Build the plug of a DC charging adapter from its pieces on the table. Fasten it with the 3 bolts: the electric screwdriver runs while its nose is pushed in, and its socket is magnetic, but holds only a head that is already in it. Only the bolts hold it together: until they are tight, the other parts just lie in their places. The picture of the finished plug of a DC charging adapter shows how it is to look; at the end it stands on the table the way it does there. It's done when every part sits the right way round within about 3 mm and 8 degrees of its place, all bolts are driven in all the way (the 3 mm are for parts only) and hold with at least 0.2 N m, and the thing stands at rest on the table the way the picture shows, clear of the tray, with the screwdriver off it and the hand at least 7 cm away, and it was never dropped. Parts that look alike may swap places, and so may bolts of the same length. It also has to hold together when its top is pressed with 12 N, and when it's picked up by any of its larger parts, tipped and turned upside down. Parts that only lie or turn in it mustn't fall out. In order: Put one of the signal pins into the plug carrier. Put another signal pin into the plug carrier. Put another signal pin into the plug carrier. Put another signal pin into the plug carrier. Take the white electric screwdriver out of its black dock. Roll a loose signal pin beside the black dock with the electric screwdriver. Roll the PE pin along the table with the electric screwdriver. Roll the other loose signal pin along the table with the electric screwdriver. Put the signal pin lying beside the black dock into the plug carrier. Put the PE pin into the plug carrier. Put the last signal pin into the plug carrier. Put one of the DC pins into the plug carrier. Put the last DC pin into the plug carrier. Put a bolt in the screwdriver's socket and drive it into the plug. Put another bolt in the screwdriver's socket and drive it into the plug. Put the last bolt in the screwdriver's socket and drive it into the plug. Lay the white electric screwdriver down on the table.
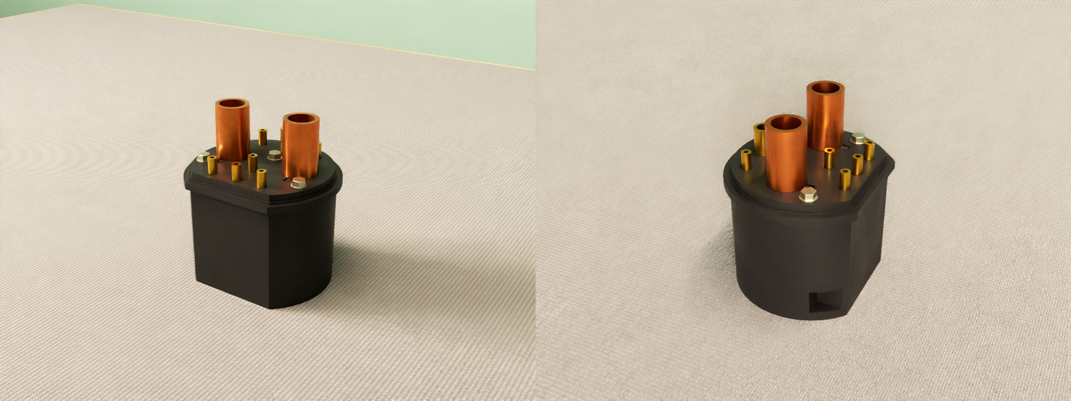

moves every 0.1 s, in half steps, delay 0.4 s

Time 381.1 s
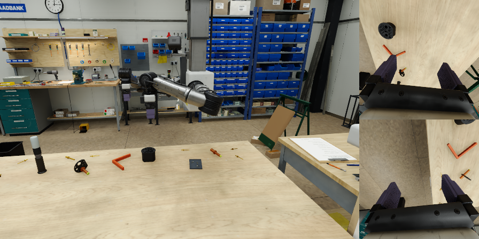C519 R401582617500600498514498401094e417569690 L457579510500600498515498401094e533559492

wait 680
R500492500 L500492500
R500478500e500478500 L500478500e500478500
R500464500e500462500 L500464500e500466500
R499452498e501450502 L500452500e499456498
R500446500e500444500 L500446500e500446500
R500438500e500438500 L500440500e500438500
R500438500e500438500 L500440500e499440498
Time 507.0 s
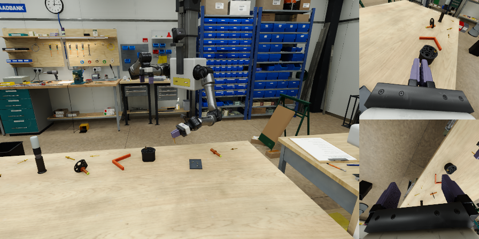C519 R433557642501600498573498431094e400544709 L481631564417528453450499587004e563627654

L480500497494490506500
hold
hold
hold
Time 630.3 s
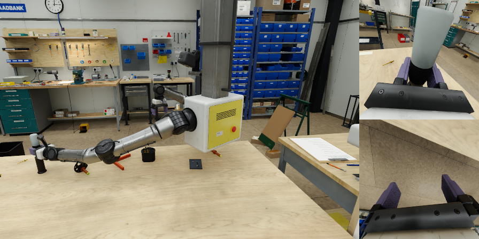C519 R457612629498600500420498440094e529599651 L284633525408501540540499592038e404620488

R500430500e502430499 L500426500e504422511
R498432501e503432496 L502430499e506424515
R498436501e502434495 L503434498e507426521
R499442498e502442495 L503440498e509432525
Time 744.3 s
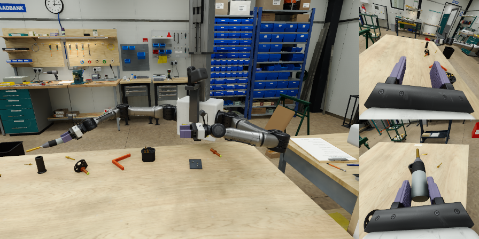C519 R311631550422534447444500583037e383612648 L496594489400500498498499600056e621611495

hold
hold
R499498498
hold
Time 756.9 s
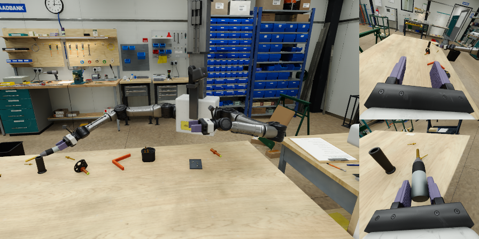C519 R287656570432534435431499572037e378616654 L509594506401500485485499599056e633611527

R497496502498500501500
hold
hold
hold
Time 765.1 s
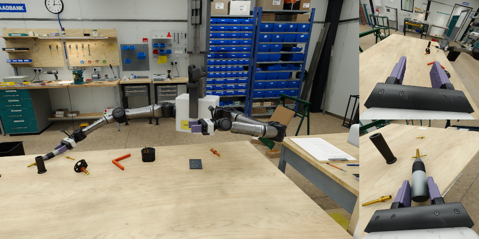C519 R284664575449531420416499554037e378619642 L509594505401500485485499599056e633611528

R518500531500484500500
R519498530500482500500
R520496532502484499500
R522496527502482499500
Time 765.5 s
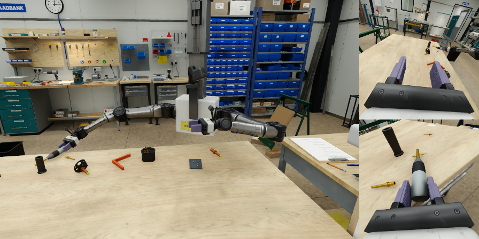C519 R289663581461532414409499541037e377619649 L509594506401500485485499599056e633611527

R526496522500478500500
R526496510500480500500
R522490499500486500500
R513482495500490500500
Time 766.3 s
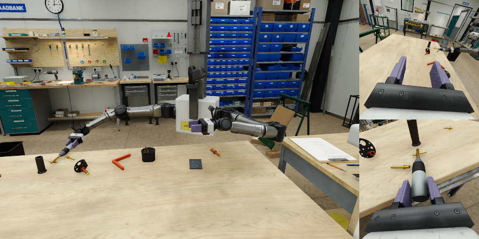C519 R298662590483533407402499517037e378618657 L509594506401500485485499599056e633611527

R540482505497500499500
R542488506
R535490506
R520492503
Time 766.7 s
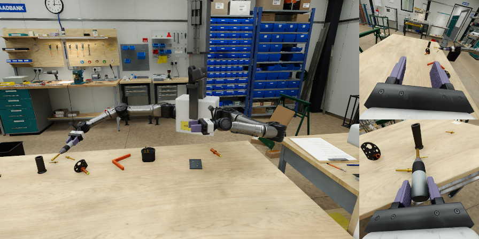C519 R300657590484533407401499516037e378615662 L509594506401500485485499599056e633611527

R507494501
hold
hold
hold
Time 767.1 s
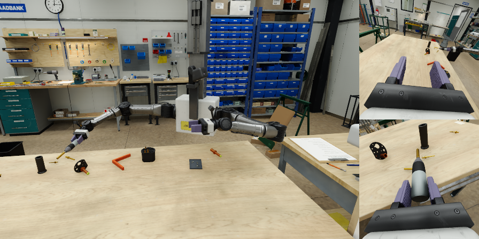C519 R309655591484533407401500517037e382615675 L509594506401500485485499599056e633611527

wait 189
R498496501
R499486503498498501500
R500474504498494501500
R502450508497488499500
R503428514496484500500
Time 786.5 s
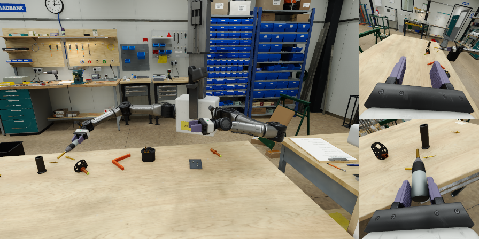C519 R309654591484533407401500516037e382615676 L509594506401500485485499599056e633611527

R503416517497482502500
R503418517498480501500
R504434511497484499500
R503456505497490499500
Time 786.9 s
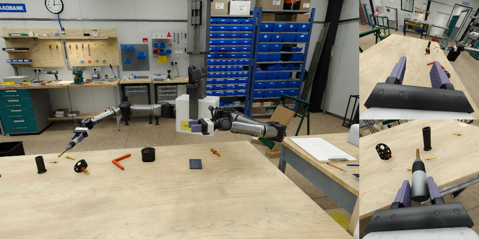C519 R310649592489533406401500511037e382615676 L509594506401500485485499599056e633611527

R502478503
hold
hold
hold
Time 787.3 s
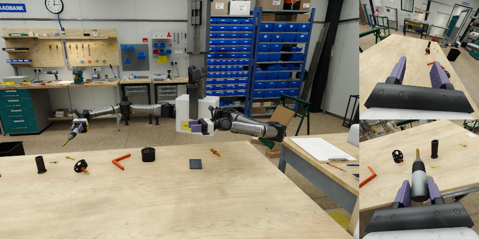C519 R310633596502533406400500498037e382614676 L509594506401500485485499599056e633611527

hold
hold
B499499498
B492495487
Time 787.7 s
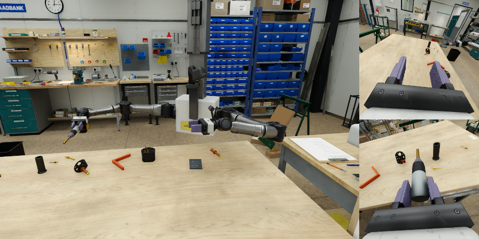C519 R311631596503533406400500496037e382613676 L509594506401500485485499599056e633611527

B480489470
B468483454
B460477442
B457473437
B460472439
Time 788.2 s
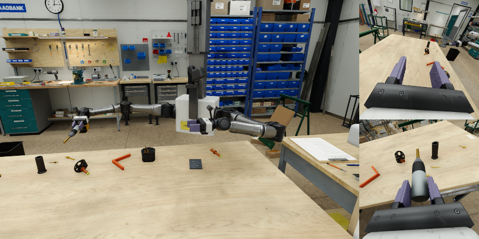C519 R310631602501532405400500499037e382613679 L506593507401500488488500599056e631611527

B468474447
B477480460
B488489478
R503500489497498499500
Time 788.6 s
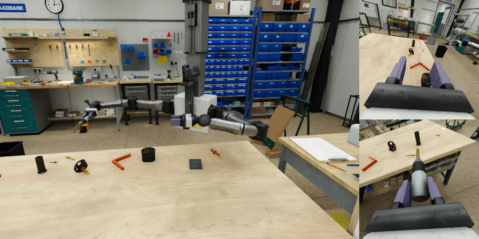C519 R304631664484533407401500516037e389613721 L481594535400500505505499600056e609611530

R501500486
hold
hold
hold
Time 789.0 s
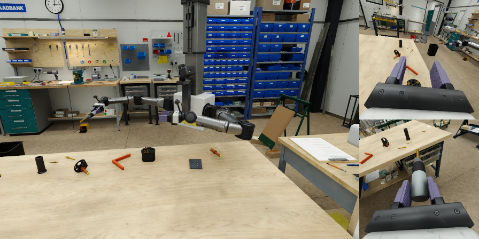C519 R304631698475533409403500526037e396613751 L466594552401500515515499599056e591611535

hold
hold
hold
hold
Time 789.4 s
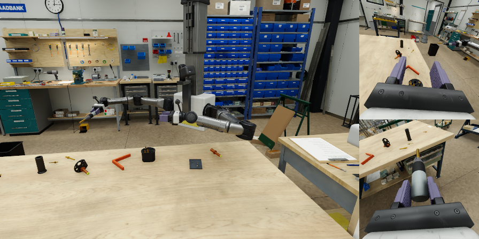C519 R304631694476533409403500525037e395613749 L467594550401500515515499599056e592611535

hold
hold
hold
hold
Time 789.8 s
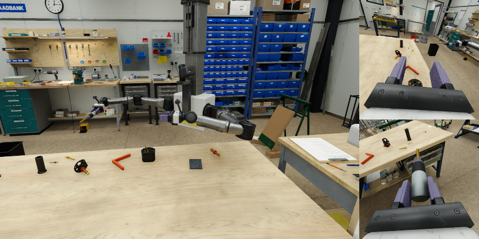C519 R304631695476533409403500525037e395613750 L467594550401500515515499599056e592611535

hold
hold
R500498500
R503494489498502501500
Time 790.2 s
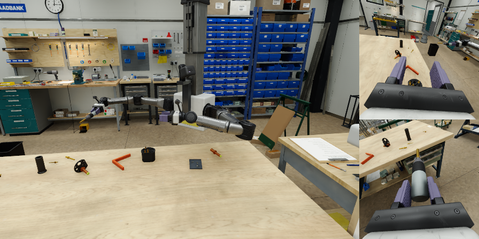C519 R304631695476533409403500525037e395613750 L467594550401500515515499599056e592611535

R508488477500504500500
R518482454502504499500
R525476434503508498500
R531472421504510500500
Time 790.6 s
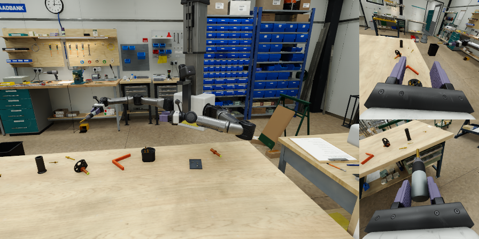C519 R304631695476533409403500525037e395613750 L467594550401500515515499599056e592611535

R535470419504510500500
R536468416503510498500
R535466414503510498500
R536468413505510497500
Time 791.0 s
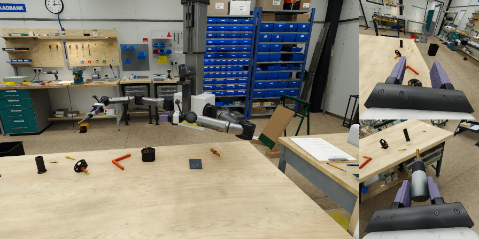C519 R308627683471536411405500531037e397613753 L467594550401500515515499599056e592611535

R538472412505510497500
R539476410503510498500
R539482410503510498500
R538486408505510497500
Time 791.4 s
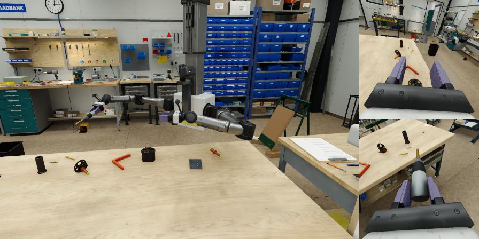C519 R316621665465541416408500539037e397612753 L467594550401500515515499599056e592611535

R536490409505512497500
R534496410505512497500
R535502412503510496500e474480441
R539504410503510496500
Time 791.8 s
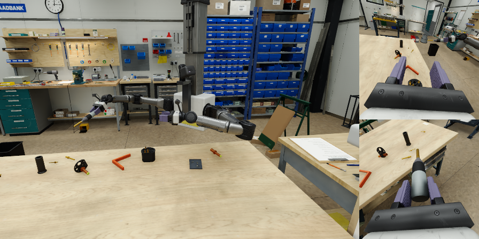C519 R324617646459546422411499546037e393611747 L467594550401500515515499599056e592611535

R539506410505512497500
R538512408507512496500
R537512406504510495500e478482416
R537516411503510496500
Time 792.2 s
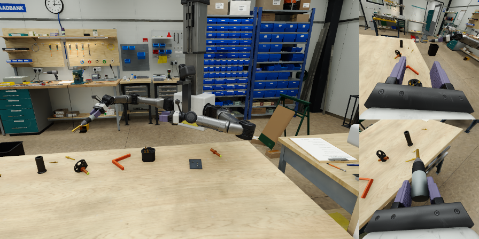C519 R332617626454551428416500554037e387608735 L467594550401500515515499599056e592611535

R534524417503512496500
R523550434503510498500
R509570451502506499500
R497582474e498522471
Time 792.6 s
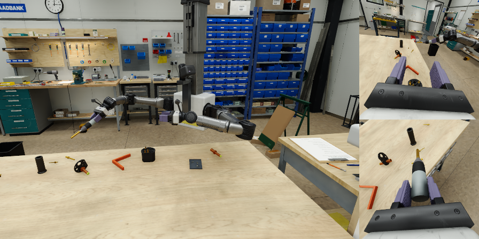C519 R340620606449556435421500561037e381604718 L467594550401500515515499599056e592611535

R492578493500500500500
R489556501
R492534502
R496516500
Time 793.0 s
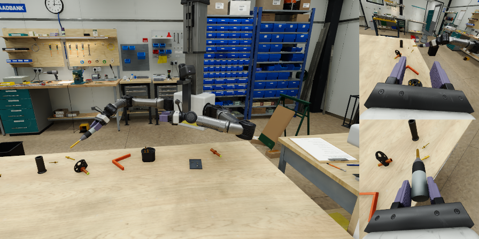C519 R344632592447559440425500566037e379605703 L467594550401500515515499599056e592611535

hold
hold
hold
R499496498
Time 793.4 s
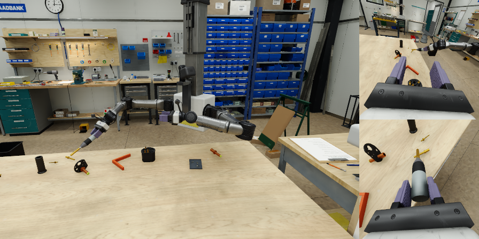C519 R342644592447559440425500566037e379610701 L467594550401500515515499599056e592611535

R499496498
hold
hold
hold
hold
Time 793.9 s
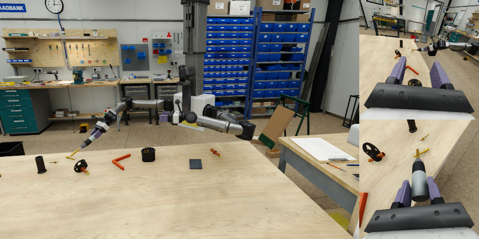C519 R342644592447560440425500566037e379610701 L467594550401500515515499599056e592611535

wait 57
R496498500
R485500497
R474504494
R467508493
R468512495
R482516496
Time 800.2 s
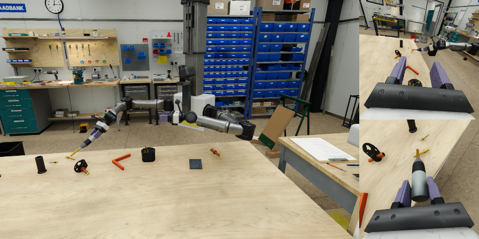C519 R341644592447560440425500566037e379610701 L467594550401500515515499599056e592611535

R495516498
R501512502
R503504505
R507500508
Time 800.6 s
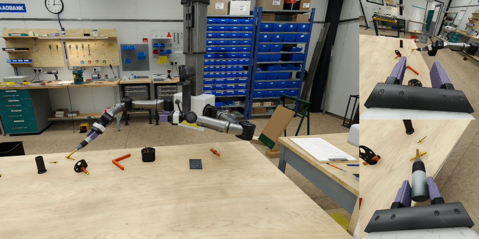C519 R335647591447560440425500566037e378611699 L467594550401500515515499599056e592611535

R508498510
R509498511
R509496511
R510496513
